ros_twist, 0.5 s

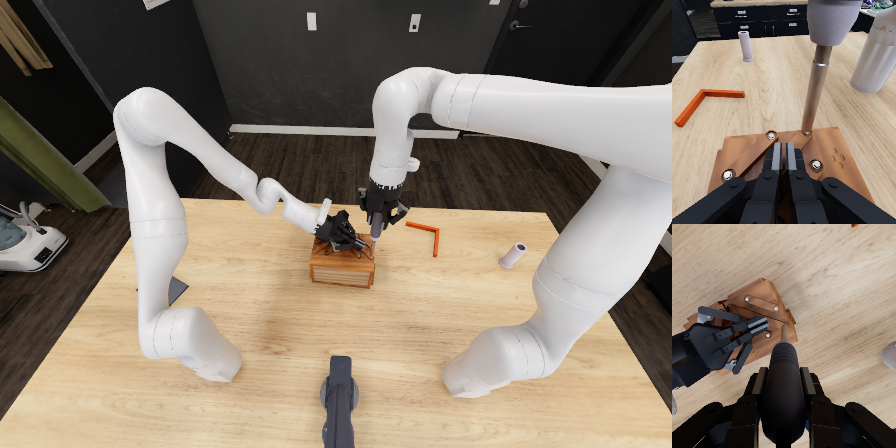R 348 -79 1083, -1 1 -100, -50 -86 -1, 29. L 385 -36 923, -15 -87 -47, -98 18 0, 3. Camera -84 4 1581, 64 4 -77, 6 -100 0

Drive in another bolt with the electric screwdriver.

right_twist: {linear: {x: -0.002, y: -0.001, z: -0.014}, angular: {x: 0.00, y: 0.00, z: 0.00}}
right_gripper: {position: 0.019}
left_twist: {linear: {x: 0.000, y: 0.000, z: 0.000}, angular: {x: 0.00, y: 0.00, z: 0.00}}
left_gripper: {position: 0.005}
